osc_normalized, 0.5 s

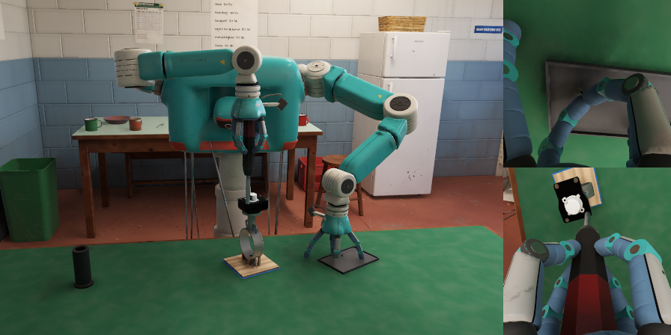R 436 20 335, 0 2 -100, 81 -58 -1, 21, tips 0 -17 122, 18 0 122, 0 18 122, -16 0 122. L 400 266 16, 0 0 -100, -99 11 0, 0, tips 0 5 111, 76 0 121, 0 -6 111, -76 0 122. Base. Camera 1522 -62 587, -96 8 -27, 8 100 1

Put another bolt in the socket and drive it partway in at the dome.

[0.001, 0.003, 0.187, 0.008, 0.005, 0.007, 0.90, 0.000, 0.000, 0.000, 0.000, 0.000, 0.000, 0.000, -0.006, -0.006, 0.000, 0.000, 0.006, -0.005, -0.021, 0.247, -0.070, -0.023, 0.027, 0.99, 0.000, 0.000, 0.000, 0.000, 0.000, 0.000, 0.000, 0.000, 0.000, 0.000, 0.000, 0.000, 0.000, 0.000, 0.000]
